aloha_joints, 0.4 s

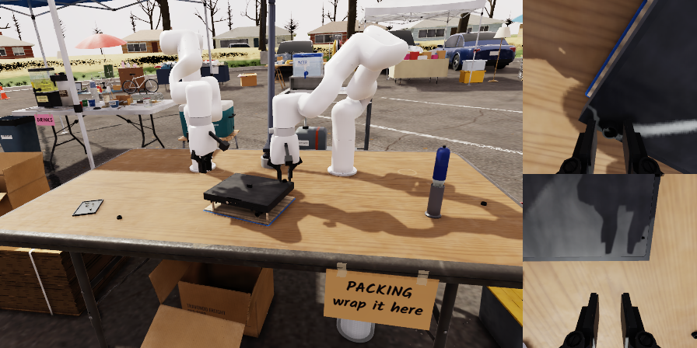R joints 32 -8 -8 139 -2 49 -46, 423 -170 150, 0 -1 -100, 95 -31 1, 22. L joints 115 -28 -79 145 -40 47 -99, 361 109 98, 1 0 -100, 26 -96 1, 26. Camera 1441 247 524, -91 -19 -36, -19 98 -5
[1.999, -0.494, -1.382, 2.537, -0.691, 0.819, -1.726, 0.30, 0.552, -0.135, -0.132, 2.429, -0.033, 0.848, -0.808, 0.25]

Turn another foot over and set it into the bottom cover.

[1.803, -0.607, -1.178, 2.541, -0.686, 0.973, -1.733, 0.35, 0.552, -0.136, -0.132, 2.430, -0.033, 0.846, -0.809, 0.25]
